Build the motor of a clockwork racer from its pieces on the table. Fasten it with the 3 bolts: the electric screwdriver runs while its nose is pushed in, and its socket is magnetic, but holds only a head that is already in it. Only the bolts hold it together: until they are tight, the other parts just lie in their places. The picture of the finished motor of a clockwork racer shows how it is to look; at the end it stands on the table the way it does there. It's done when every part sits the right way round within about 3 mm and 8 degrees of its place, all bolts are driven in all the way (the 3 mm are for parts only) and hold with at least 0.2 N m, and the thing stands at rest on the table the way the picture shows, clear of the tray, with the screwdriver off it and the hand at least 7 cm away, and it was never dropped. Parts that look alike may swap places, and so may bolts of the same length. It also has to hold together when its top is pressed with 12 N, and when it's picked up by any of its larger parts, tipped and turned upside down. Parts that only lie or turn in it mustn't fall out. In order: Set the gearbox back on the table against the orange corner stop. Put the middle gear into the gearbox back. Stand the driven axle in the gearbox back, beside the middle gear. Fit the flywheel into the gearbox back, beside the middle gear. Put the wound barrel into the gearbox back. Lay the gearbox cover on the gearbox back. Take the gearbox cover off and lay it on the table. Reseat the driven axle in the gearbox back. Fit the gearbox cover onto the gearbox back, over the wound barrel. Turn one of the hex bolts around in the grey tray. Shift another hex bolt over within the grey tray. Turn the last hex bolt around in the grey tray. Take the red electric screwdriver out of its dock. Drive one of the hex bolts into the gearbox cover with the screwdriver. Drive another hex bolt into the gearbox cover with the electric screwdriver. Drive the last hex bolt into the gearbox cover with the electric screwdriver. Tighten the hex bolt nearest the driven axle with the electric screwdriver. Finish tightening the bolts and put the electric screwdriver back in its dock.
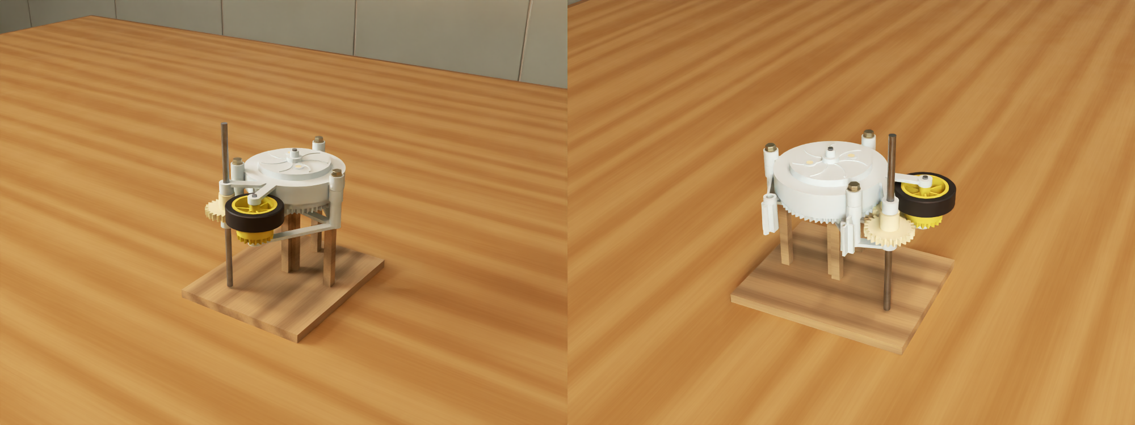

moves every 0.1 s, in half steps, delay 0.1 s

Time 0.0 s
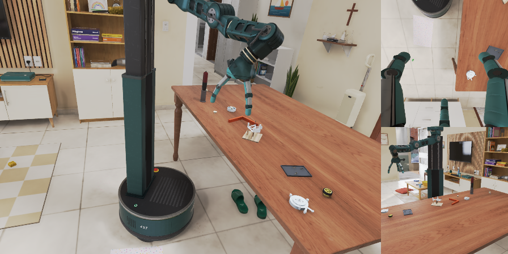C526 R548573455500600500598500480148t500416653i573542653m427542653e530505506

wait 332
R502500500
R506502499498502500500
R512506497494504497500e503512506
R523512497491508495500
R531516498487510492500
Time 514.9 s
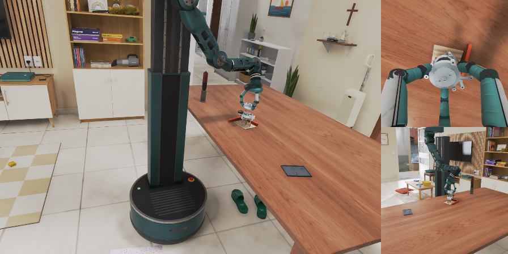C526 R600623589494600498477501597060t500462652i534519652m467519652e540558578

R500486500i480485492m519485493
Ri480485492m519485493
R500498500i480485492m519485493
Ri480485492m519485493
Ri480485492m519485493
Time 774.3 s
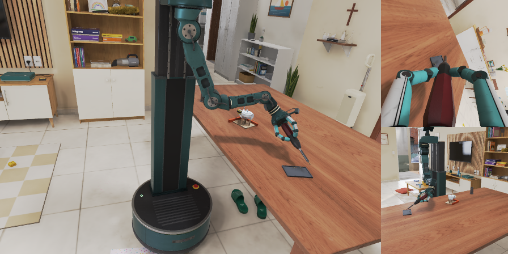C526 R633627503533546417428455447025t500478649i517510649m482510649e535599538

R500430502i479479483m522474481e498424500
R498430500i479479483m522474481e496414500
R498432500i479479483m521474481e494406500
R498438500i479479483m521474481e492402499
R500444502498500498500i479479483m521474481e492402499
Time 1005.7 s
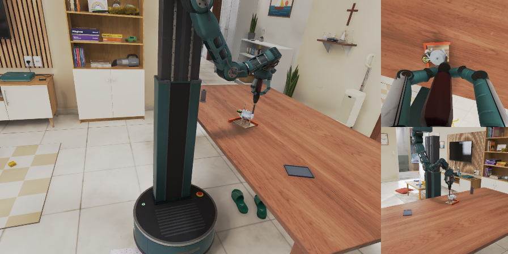C526 R606601585497600508506508400025t500477650i517510648m483510648e550562537

R478500503497500482500i476477480m523478481
R464502504496500472500t500529483i476477480m523478481
R458504503496500470500i476477480m523478481
R460506505496500470500i476477480m523478481
R462510505496500472500t500530483i476477480m523478481
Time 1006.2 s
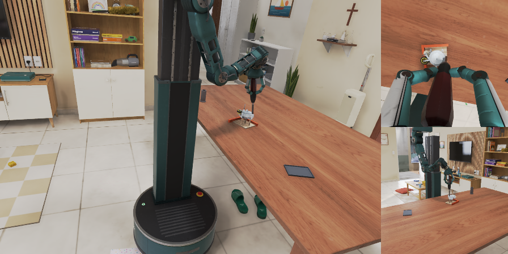C526 R599601585517598505507504400025t500477650i517510648m483510648e539569535

R470508504496500478500i476477480m523478481
R486502501497500488500i476477480m523478481
R498498500t500529483i476477480m523478481
R502494500i476477480m523478481
R502492500i476477480m523478481
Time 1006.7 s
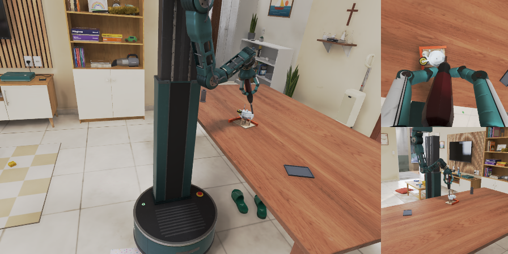C526 R595602586531595503507500400025t500477650i517510648m482510648e528573532

R500490500t500530483i476477480m523478481
R498486500t500530482i476477479m523478481
R498482500i476477479m523478481
R500484500t500530483i476477480m523478481
Ri476477480m523478481
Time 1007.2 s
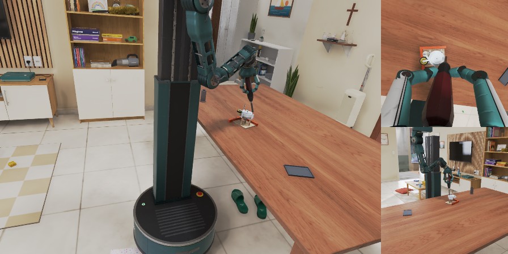C526 R595599586531595503507500400025t500477650i517510649m482510648e529573533

R500496500i476477480m523478481
Ri476477479m523478481
Rt500530482i476477479m523478481
Ri476477479m523478481
Ri476477479m523478481
Ri476477479m523478481
Ri476477479m523478481
Ri476477479m523478481
Ri476477479m523478481
Ri476477479m523478481
Ri476477479m523478481
Ri476477479m523478481
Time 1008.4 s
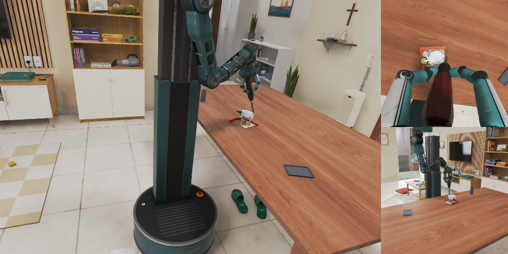C526 R595599586531595503507500400025t500477650i517510649m482510648e529572533

Ri476477479m523478481
Ri476477479m523478481
Ri476477479m523478481
Ri476477479m523478481
Ri476477479m523478481
Ri476477479m523478481
Ri476477479m523478481
Ri476477479m523478481
Ri476477479m523478481
Ri476477479m523478481
Ri476477479m523478481
Ri476477479m523478481
Ri476477479m523478481
Ri476477479m522478481
Ri476477479m522478481
Ri476477479m522478481
Ri476477479m522478481
Ri476477479m522478481
Ri477477479m522478481
Ri477477479m522478481
Ri477477479m522478481
Ri477477480m522478482
Ri477477480m522478482
Ri477477480m522478481
Ri477477480m522478481
Ri477477480m522478482
Ri477477480m522478482
Ri477477480m522478482
Ri477477480m522478481
Ri477477480m522478481
Ri477477480m522478482
Ri477477480m522478482
Ri477477480m522478482
Ri477477480m522478482
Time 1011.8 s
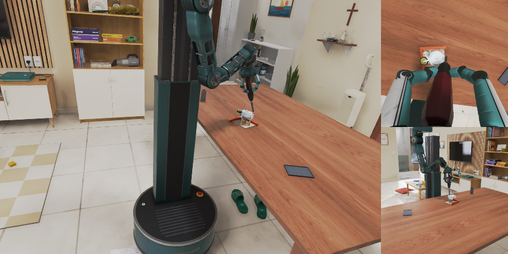C526 R595599586530595503507500400025t500477650i517510648m482510648e529572533

Ri477477480m522478482
Ri477477480m522477482
Ri477477480m522477482
Ri477477480m522477481
Ri477477480m522477481
Ri477477480m522477481
Ri477477480m522477481
Ri477477480m522477481
Ri477477480m522477481
Ri477477480m522477481
Ri477477480m522477481
Ri477477480m522477481
Ri477477480m522477481
Ri477477480m522477481
Ri477477480m522477481
Ri477477480m522477481
Ri477477480m522477481
Ri477477480m522477481
Ri477477480m522477481
Ri477477480m522477481
Ri477477480m522477481
Ri477477480m522477481
Ri477477480m522477481
Ri477477480m522477481
Ri477477480m522477481
Ri477477480m522477481
Ri477477480m522477481
Ri477477480m522477481
Ri477477480m522477481
Ri478477480m522477481
Ri478477480m522477481
Ri478477480m522477481
Ri478477480m522477481
Ri478477480m522477481
Ri478477480m522477481
Ri478477480m522477481
Ri478477480m522477481
Ri478477481m522477482
Ri478476481m522477482
Ri478476481m522477482
Ri478476480m522477481
Ri478476480m522477481
Ri478476480m522477481
Ri478476481m522477482
Ri478476481m522477482
Ri478476481m522477482
Ri478476480m522477481
Ri478476481m522477482
Ri478476481m521477482
Ri478476481m521477482
Ri478476481m521477482
Ri478476481m521477482
Ri478476481m521477482
Ri478476481m521477482
Ri478476481m521477482
Ri478476481m521477482
Ri478476481m521477482
Ri478476481m521477482
Ri478476481m521477482
Ri478476481m521477482
Ri478476481m521477482
Ri478476481m521477482
Ri478476481m521477482
Ri478476481m521477482
Ri478476481m521477482
Ri478476481m521477482
Ri478476481m521477482
Ri478476481m521477482
Ri478476481m521477482
Ri478476481m521477482
Ri478476481m521477482
Ri478476481m521477482
Ri478476481m521477482
R498492500i478476481m521477482
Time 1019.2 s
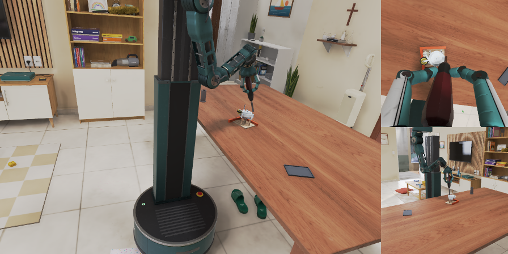C526 R595599586530595503507500400025t500477650i517510648m482510648e529572533

R498478500i478476481m521477482
R498462498i478476481m521477482
R500454498i478476481m521477482
R500452500i478476481m521476482
R498456500i478476481m521476482
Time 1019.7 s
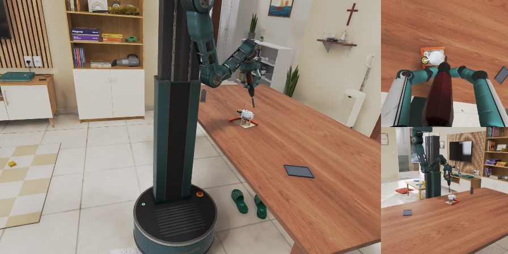C526 R595591586531595503507500400025t500477650i517510648m482510648e531571535

R498464500i478476481m521476481
R498480500i479476481m521476481
Ri479476481m521476481
Ri479476481m521476482
Ri479476481m521476482
Ri479476481m521476482
Ri479476481m521476481 B498500500
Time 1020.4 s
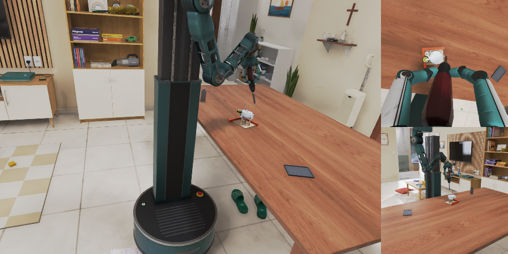C526 R594585586530595503507500400025t500477650i517510648m482510648e534570537

Ri479476481m521476481 B491500500
Ri479476481m521476481 B482500500
Ri479476481m521476482 B474500500
Ri479476481m521476482 B466500500
R498498506i479476481m521476482 B458500500
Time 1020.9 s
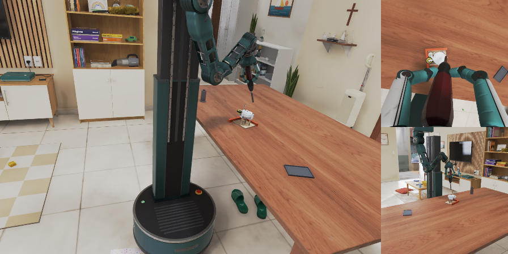C526 R593585592530595503507501400025t500477650i517510648m482510648e532570544

Ri479476481m521476481 B451500500
Ri479476481m521476481 B446500500
Ri479476481m521476481 B441500500
Ri479476481m521476482 B436500500
Ri479476481m521476482 B433500500
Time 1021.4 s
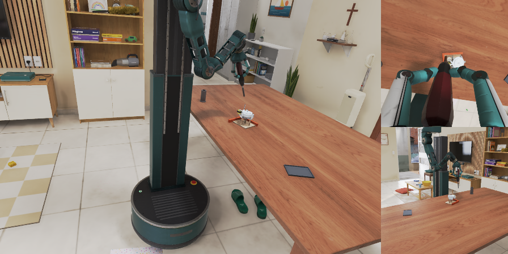C526 R584585618530595503507501400025t500477650i517510648m482510648e523570570

Ri479476481m521476481 B432500501
Ri479476481m521476481 B431500501
Ri479476481m521476481 B430500500
Ri479476481m521476481 B432500500
Ri479476481m521476481 B435500500
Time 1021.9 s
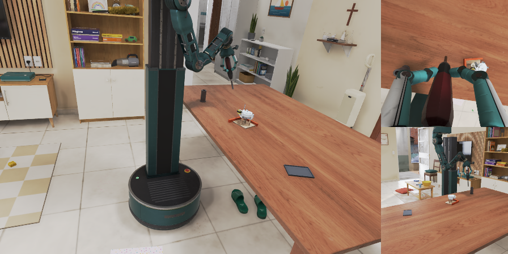C526 R571585654531595503507500400025t500477650i517510648m482510648e511570605

Ri479476481m521476481 B439500500
Ri479476481m521476481 B443500500
Ri479476481m521476481 B448500500
Ri479476481m521476481 B455500500
Ri479476481m521476481 B462500500
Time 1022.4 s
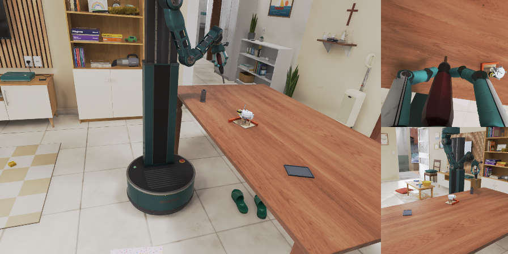C526 R560585686531595502507500400025t500477650i517510648m482510648e500570636

Ri479476481m521476481 B470500500
Ri479476481m521476481 B478500500
Ri479476481m521476481 B487500500
Ri479476481m521476481
Ri479476481m521476481
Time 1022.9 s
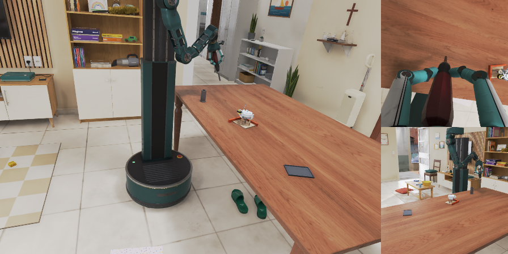C526 R555585700531595502507500400025t500477650i517510648m482510648e495570650

Ri479476482m521476482
Ri479476482m521476482
Ri479476482m521476482
Ri479476482m521476482
Ri479476481m521476482
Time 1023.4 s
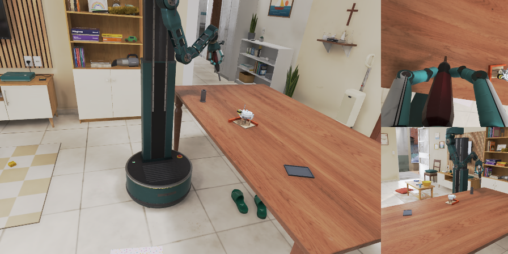C526 R556585699530595503507500400025t500477650i517510649m482510648e495570650

Ri479476481m521476482
Ri479476481m521476482
Ri479476482m521476482
Ri479476482m521476482
Ri479476482m521476482
